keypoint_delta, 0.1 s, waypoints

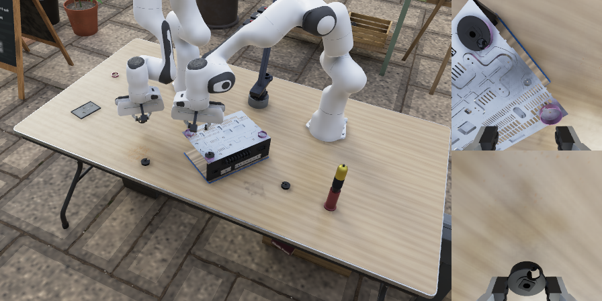R -318 1156 1450, -1 100 0, -96 0 -29, 36. L -60 1034 1256, 0 100 1, -99 0 11, 56. Camera 1215, 3 68 73, 100 -5 0

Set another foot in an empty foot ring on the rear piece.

R519470469491500504513500501 L540500471500500498500500499
